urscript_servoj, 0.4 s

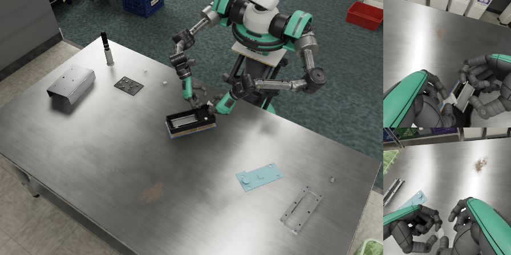R joints 79 19 -45 70 77 -80 57, 617 17 249, -38 69 -62, 90 11 -43, 18, tips 17 24 107, 17 70 107, 6 43 74, -10 40 66, -21 39 59. L joints 83 40 -65 89 84 -65 78, 600 38 220, -20 -75 -62, -88 -14 45, 2, tips 18 -34 106, 18 -58 108, 7 -44 66, -10 -42 59, -22 -41 54. Torso joints 208. Base. Camera 1529 556 1349, -53 -35 -77, -55 83 -1
servoj([1.3768, 0.3259, -0.7941, 1.2156, 1.3468, -1.3908, 0.9897]) # right
rq_move(208) # right
set_thumb([0.017, 0.024, 0.107]) # right
set_index([0.017, 0.070, 0.107]) # right
set_middle([0.006, 0.043, 0.074]) # right
set_ring([-0.010, 0.040, 0.066]) # right
set_little([-0.021, 0.039, 0.059]) # right
servoj([1.4567, 0.6900, -1.1364, 1.5515, 1.4614, -1.1348, 1.3698]) # left
rq_move(251) # left
set_thumb([0.018, -0.034, 0.106]) # left
set_index([0.018, -0.058, 0.108]) # left
set_middle([0.007, -0.044, 0.066]) # left
set_ring([-0.010, -0.042, 0.059]) # left
set_little([-0.022, -0.041, 0.054]) # left
set_torso([0.208])
set_base([0.000, 0.000, 0.0000])

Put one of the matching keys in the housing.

servoj([1.3238, 0.3457, -0.7668, 1.2616, 1.3618, -1.3320, 0.9444]) # right
rq_move(207) # right
set_thumb([0.017, 0.023, 0.106]) # right
set_middle([0.006, 0.043, 0.075]) # right
set_ring([-0.010, 0.041, 0.065]) # right
servoj([1.4570, 0.6891, -1.1365, 1.5504, 1.4616, -1.1352, 1.3697]) # left
rq_move(254) # left
set_thumb([0.018, -0.038, 0.104]) # left
set_index([0.019, -0.055, 0.106]) # left
set_middle([0.007, -0.044, 0.067]) # left
set_ring([-0.011, -0.042, 0.059]) # left
set_little([-0.021, -0.040, 0.054]) # left
set_base([0.000, 0.000, -0.0001])
